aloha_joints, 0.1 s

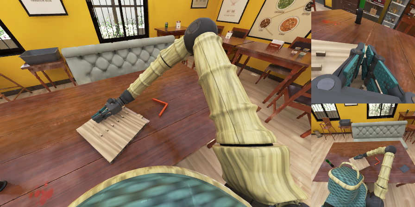R joints 118 8 40 104 51 -48 40, 575 246 64, -44 86 -26, 89 45 0, 6. Torso joints 457. Base. Camera 131 -16 550, 71 -14 -69, -20 -98 0
[2.059, 0.134, 0.705, 1.818, 0.892, -0.844, 0.694, 0.05, 0.457, 0.000, 0.000, 0.000]

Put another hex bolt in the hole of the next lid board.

[2.057, 0.137, 0.701, 1.818, 0.889, -0.847, 0.692, 0.00, 0.457, 0.000, 0.000, 0.000]
